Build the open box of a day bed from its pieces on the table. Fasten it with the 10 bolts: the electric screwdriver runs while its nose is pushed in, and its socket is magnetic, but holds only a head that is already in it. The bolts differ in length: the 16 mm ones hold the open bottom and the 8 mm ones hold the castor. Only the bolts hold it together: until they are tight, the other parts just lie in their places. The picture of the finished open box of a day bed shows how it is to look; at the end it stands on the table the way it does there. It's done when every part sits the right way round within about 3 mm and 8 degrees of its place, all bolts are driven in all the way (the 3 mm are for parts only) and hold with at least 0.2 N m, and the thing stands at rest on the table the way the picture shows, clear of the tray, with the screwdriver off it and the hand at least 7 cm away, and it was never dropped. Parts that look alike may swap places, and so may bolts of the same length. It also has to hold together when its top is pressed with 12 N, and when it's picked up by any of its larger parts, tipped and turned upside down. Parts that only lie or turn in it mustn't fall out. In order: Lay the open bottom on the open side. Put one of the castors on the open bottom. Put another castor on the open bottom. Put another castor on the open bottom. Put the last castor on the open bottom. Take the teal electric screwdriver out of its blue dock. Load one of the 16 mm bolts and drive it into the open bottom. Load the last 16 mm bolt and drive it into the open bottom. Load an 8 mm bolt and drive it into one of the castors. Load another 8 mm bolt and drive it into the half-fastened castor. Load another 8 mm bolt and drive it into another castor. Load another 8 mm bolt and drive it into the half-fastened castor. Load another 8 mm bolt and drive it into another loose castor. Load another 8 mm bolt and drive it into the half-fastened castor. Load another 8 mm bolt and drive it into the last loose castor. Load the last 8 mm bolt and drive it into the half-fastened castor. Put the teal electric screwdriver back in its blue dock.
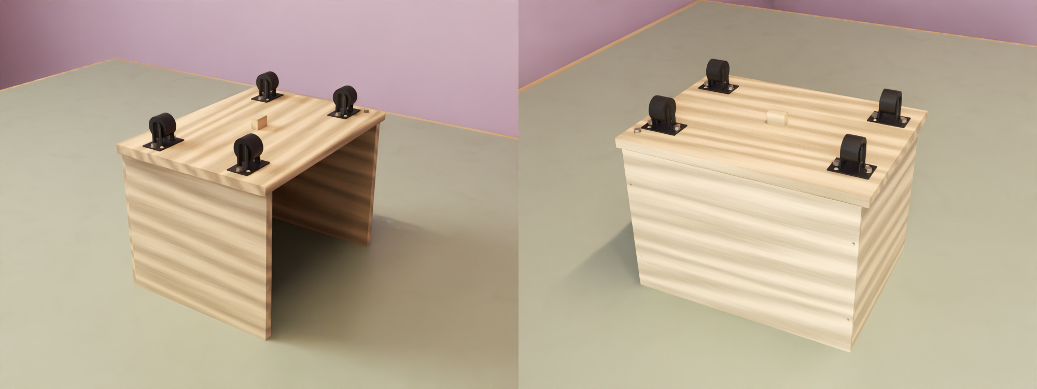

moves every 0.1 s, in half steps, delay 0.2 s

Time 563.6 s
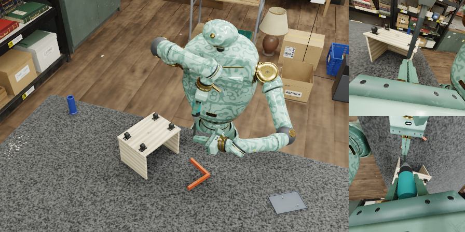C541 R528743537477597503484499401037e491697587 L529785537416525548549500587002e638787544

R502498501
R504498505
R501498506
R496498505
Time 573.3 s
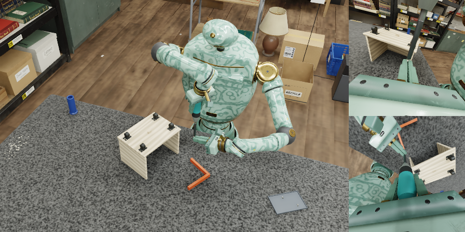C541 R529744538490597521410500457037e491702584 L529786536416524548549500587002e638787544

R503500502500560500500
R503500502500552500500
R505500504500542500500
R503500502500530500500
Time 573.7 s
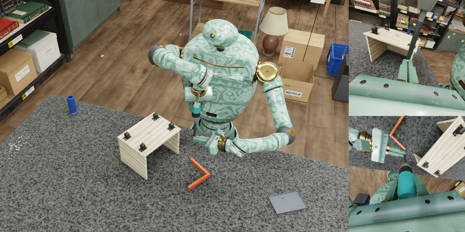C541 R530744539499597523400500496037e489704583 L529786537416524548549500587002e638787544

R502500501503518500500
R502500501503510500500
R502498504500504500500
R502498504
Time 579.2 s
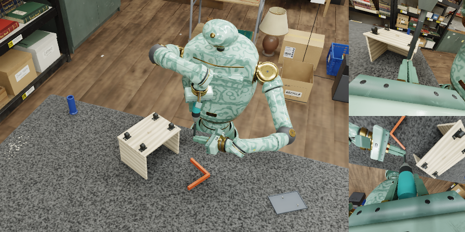C541 R530744539496597523401500485037e489703583 L529785537416524548549500587002e638787544

hold
R502494501
R502492501
R500492500500490500500
R499492502500476500500
R497492500500458500500
R497490500498442499500
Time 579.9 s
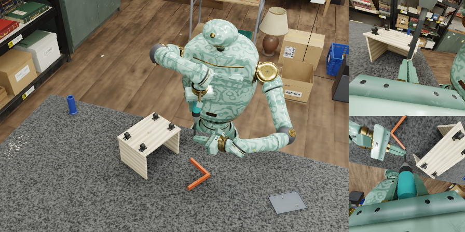C541 R530743539494597524403500477037e491702584 L529785536416524548549500587002e638787544

R497490500497434500500
R497490500499432502500
R496490499500432500500
R492490497500432500500e500490507
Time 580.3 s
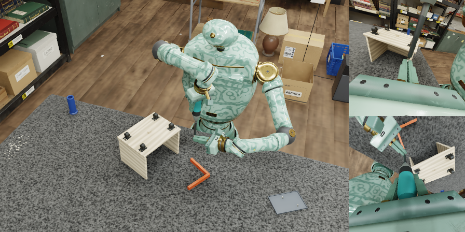C541 R529742539485597518423500437037e494698585 L529785537416524548549500587002e638787544

R492490497500432500500
R492490497500432500500 L499500502
R494490498500442500500
R497492500500456500500
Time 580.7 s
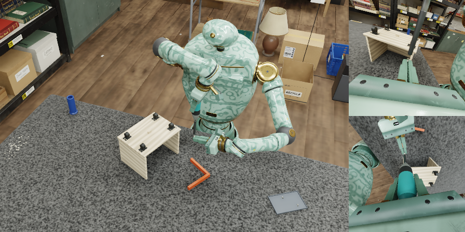C541 R527740537478597509463500407037e493696587 L529785536416524548549500587002e638787544

R499494502500474500500
R500496500500490500500
hold
hold
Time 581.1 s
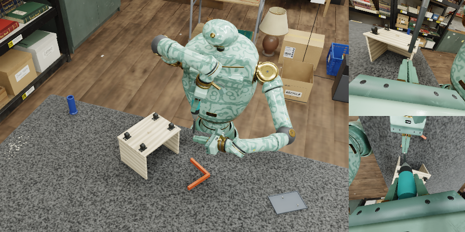C541 R527740537476597504484500401037e492695589 L529785537416524548549500587002e638787544

hold
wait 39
R504502501
R506508499
R506512499
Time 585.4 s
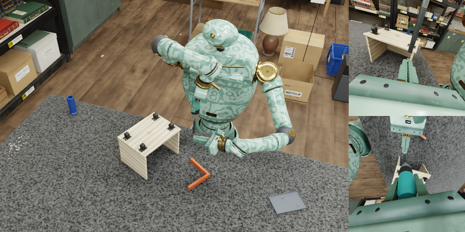C541 R527740537476597504484500401037e492695588 L529785537416524548549500587002e638787544

R503512500
R502510501
R500508503
R500504500
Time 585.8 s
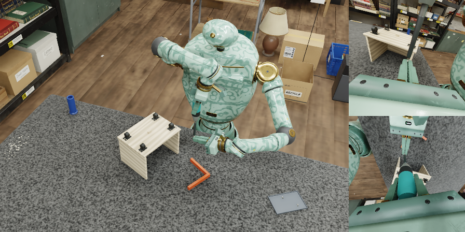C541 R528743537476597504484500401037e492697587 L529785537416524548549500587002e638787544

hold
R503498502
R504498505
R499498504
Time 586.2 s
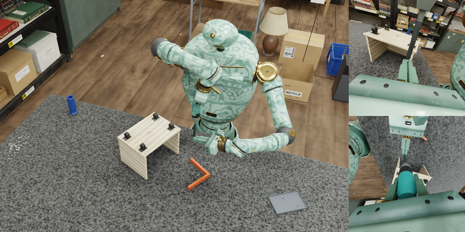C541 R528744536476597504484500401037e492697587 L529785536416524548549500587002e638787544

R495498504
R498500499
R502500497
R506500502
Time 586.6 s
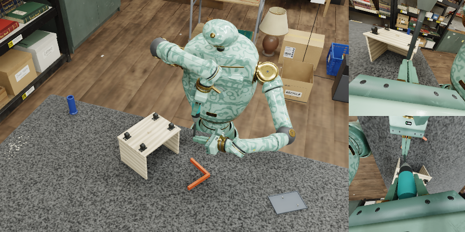C541 R527744537477597504484500401037e491697587 L529786537416524548549500587002e638787544

R504498508497504500500
R500498507498520499500
R499498504501540498500
R500500503501552498500
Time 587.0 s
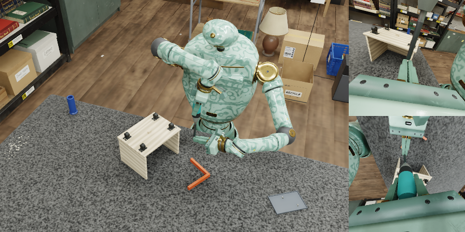C541 R528744537476597504481499402037e492697587 L529786537416524548549500587002e638787544

R504500505500560500500
R503500507500566500500
R505500506500570500500
R506500505500572500500
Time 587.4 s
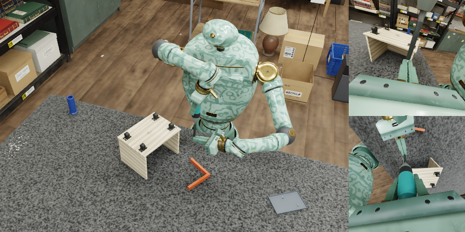C541 R528744538481597514439500420037e493699585 L529786537416524548549500587001e638787544

R506500505500572500500 L502496501
R505500504500572500500e483524490
R505498504500568500500
R505500504500564500500
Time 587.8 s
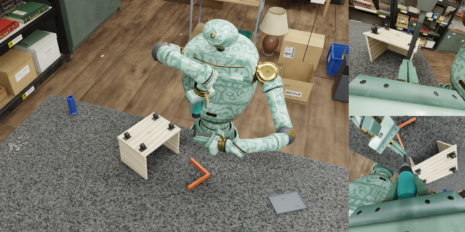C541 R530744538490597522408500462037e492702583 L529785537416525548549500587002e638787544

R505500504500556500500
R503498502500546500500
R503498502500538500500
R502498501500526500500
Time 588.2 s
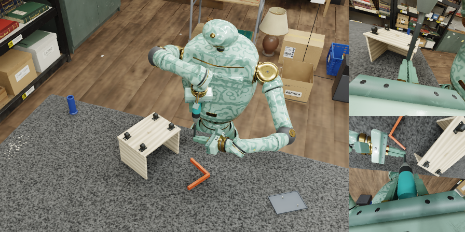C541 R530745538500597524400499503037e488706582 L529785537416524548549500587001e638787544

R502498501500516500500
hold
hold
hold
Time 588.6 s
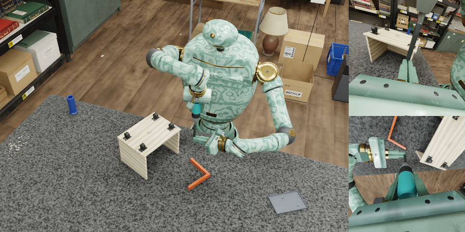C541 R531745538503597524401500516037e486707582 L529785537416524548549500587002e638787544

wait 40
L499500502500500500514
L499500502500500500509
hold
L502498501
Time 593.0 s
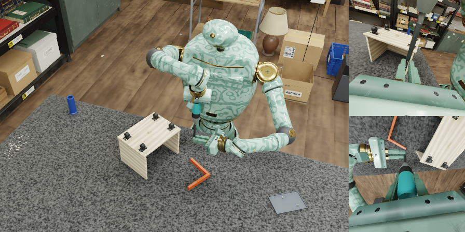C541 R531745538503597524401499516037e486707582 L529786537416524548549500587011e638787544

hold
R500492503
R499484502
R493474500500496500500 L506502499
R481466496498488499500 L512504497
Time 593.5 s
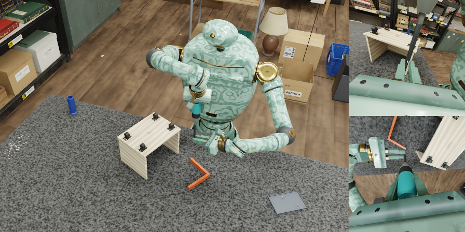C541 R531744538503597524401500516037e487706582 L529785536416524548549500587011e638787544

R458466490498476499500 L525510489496502499500
R434472482499462502500 L541518478491502496500
R416482476499448502500 L561524467483504493500
R403490470499438502500 L575528460474506491500
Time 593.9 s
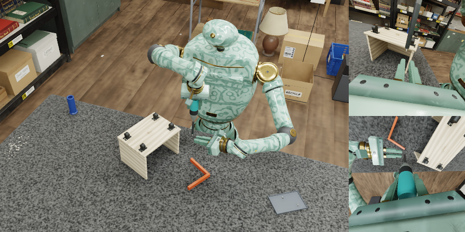C541 R524738537501597524400500503037e489701585 L533787535416526548550501587011e642787545

R396494470499434502500 L583528456467510488500
R393496470499434502500 L588528453462512485500e538472498
R392498469499432502500 L595528450461514482500
R393500467499432502500 L595528450461516482500
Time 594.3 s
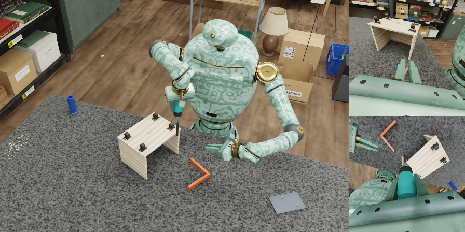C541 R504737530491597522408500460037e489699586 L549793526421541545555514583011e650781545

R396500467499432502500 L596526448461518482500
R396502467499434502500 L596526448461518482500
R405506471499440502500 L596528448462520480500
R422512478499450502500 L596528448464522479500
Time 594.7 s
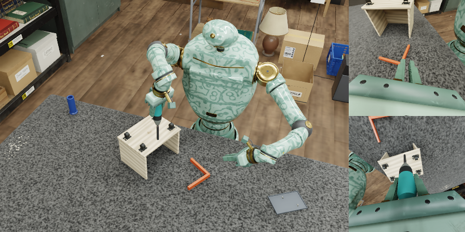C541 R482737523482597515438500422037e486702585 L569799515432562539566528570011e658775545

R449518488499466502500 L595526450466522478500
R472526495500482500500 L598524450466524478500
R490528500502492501500 L599526448469524478500
R499526504 L597528447469526478500e504494501
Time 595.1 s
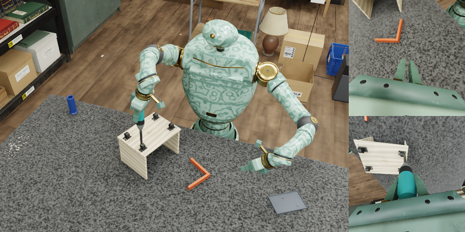C541 R468741519478597508465499406036e481705585 L589805504447579531580533551011e662770545

R504520505 L597526447470526476500
R503512507498500499500 L599526448471528475500
R504504505 L597524447473528476500
L599524445474528474500
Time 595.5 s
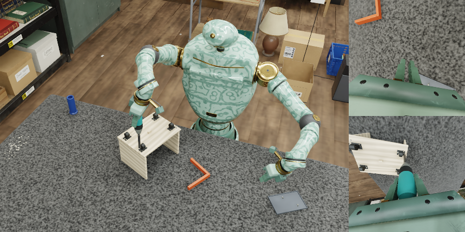C541 R467747519477597508467500406037e477706586 L610811493466592521592528528011e663768546

L597524447475528472500
L596528446477528471500
L581532452481524474500
L568536460485520479500
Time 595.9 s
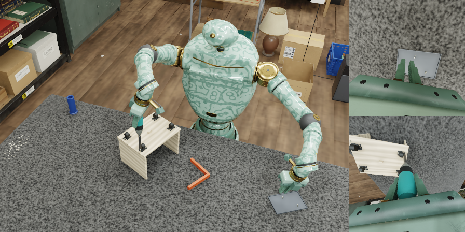C541 R467747520477597508467500406037e476706587 L629816483483598511599516507011e662768545

L546536474489514485500
L528536485491508491500
L512528494495504496500
L504520498
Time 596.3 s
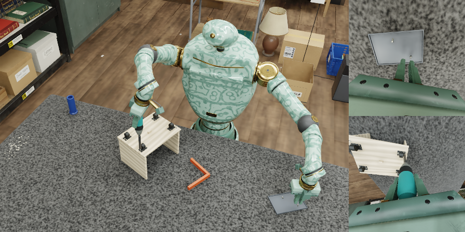C541 R467747520477597508467500406037e476706587 L644824474499600501600501491011e660771545

L500510500
hold
hold
hold
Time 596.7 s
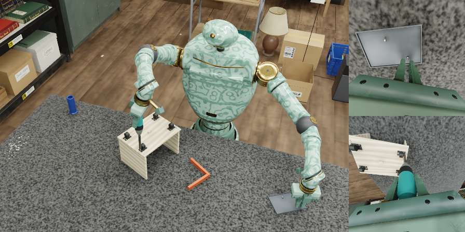C541 R467747520477597508467500406037e476706587 L645828474500600500599500490011e659772545

hold
hold
hold
hold
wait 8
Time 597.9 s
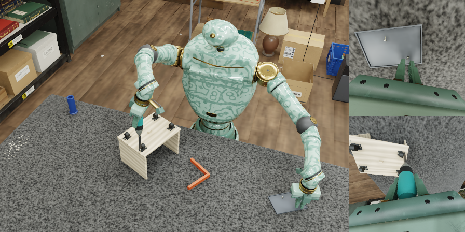C541 R467747520477597508467500406037e476706587 L645828474500600500599500490011e659772545

hold
hold
hold
hold
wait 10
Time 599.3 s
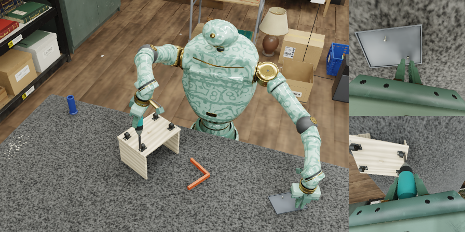C541 R467747520477597508467500406037e476706587 L645828474500600500599500490011e659772545

hold
hold
hold
hold
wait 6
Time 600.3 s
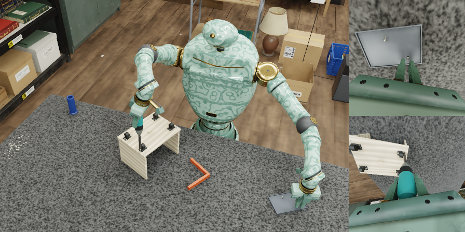C541 R467747520477597508467500406037e476706587 L645828474500600500599500490011e659772545

hold
hold
hold
hold
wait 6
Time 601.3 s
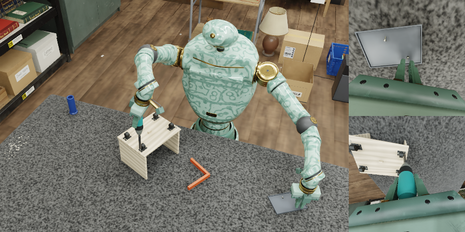C541 R467747520477597508467500406037e476706587 L645828474500600500599500490011e659772545

hold
hold
hold
hold
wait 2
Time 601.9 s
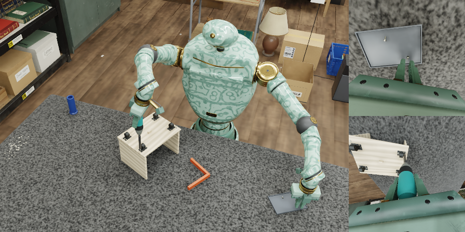C541 R467747520477597508467500406037e476706587 L645828474500600500599500490011e659772545

R500498503 L500498503
R500500503 L501498506
R500502503 L501500508
L502502511
R502500501 L502506511
R502500501 L501508508
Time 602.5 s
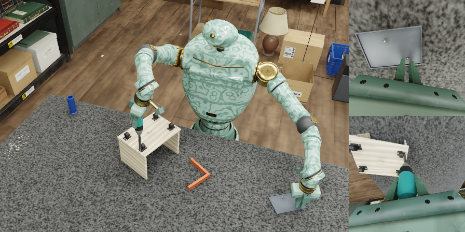C541 R467748520477597508467500406037e476706587 L645828475500600500599500489011e661772546

L499506504
R503498502 L499504502500500500497
R504498505 L499502502500500500504
R500498507 L500500503
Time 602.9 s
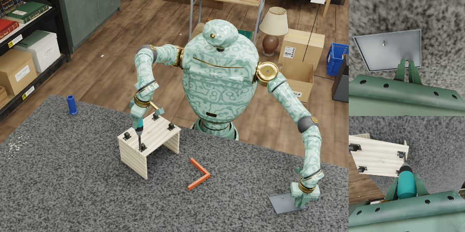C541 R467748520477597508467500406037e476706587 L645830476500600500599500489011e661773547

R496498505
R494496501 L501498506
R497496498502500501500 L500498510
R501498496 L499500512
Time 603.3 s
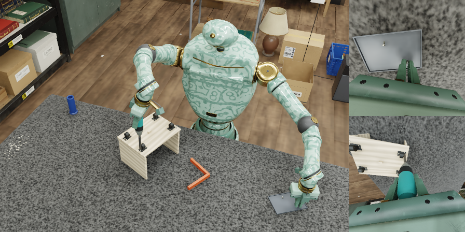C541 R467749520478597507467499406037e475706587 L645830476500600500599500490007e662773547

R506498499 L497500510
R506498502 L498498506500500500514
R502498504 L499498504500500500503
R498498503
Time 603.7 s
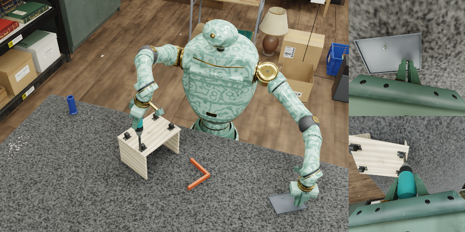C541 R468749520477597508467500406037e476706586 L644830478500600500599500489009e663773548

L502494501
L501492498
R500496503 L501490496
L499488492
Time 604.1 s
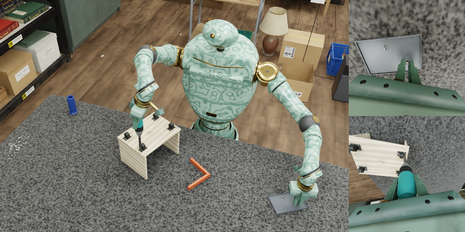C541 R467749520478597508467500406037e476706587 L645830478501600500599500489010e664773548

L499490492
L499496492
hold
hold
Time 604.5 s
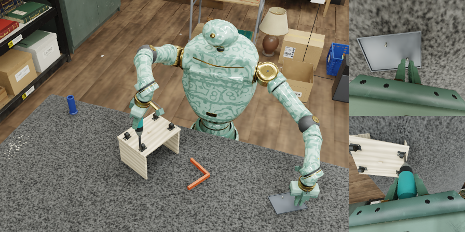C541 R467749520477597508467500406037e475706587 L644828477500600500599500489010e662772547

hold
hold
hold
hold
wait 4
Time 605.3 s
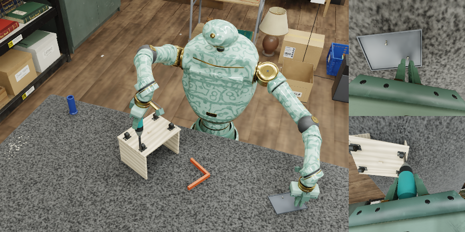C541 R467749520477597508467500406037e475706587 L644828476500600500599500489010e661772546

hold
hold
hold
hold
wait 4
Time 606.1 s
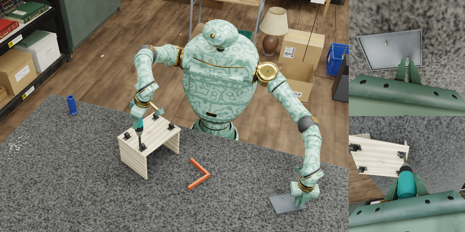C541 R467749520477597508467500406037e475706587 L644828476500600500599500489010e661772546

hold
hold
hold
hold
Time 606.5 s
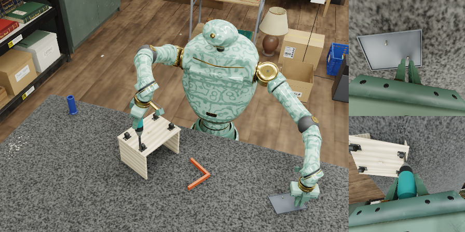C541 R467749520477597508467500406037e475706587 L644828476500600500599500489010e661772546

hold
hold
hold
hold
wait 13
